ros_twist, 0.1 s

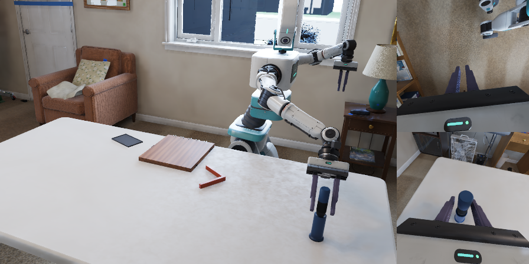R 401 -880 124, 6 -74 -67, -100 -8 0, 50. L 389 321 235, 0 0 -100, -100 -1 0, 16. Base. Camera 393 -1933 767, -35 86 -37, 92 39 3

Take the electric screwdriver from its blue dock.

right_twist: {linear: {x: -0.001, y: -0.009, z: -0.002}, angular: {x: 0.00, y: 0.00, z: 0.00}}
right_gripper: {position: 0.050}
left_twist: {linear: {x: 0.000, y: 0.000, z: 0.000}, angular: {x: 0.00, y: 0.00, z: 0.00}}
left_gripper: {position: 0.016}
cmd_vel: {linear: {x: 0.000, y: 0.000}, angular: {z: 0.00}}
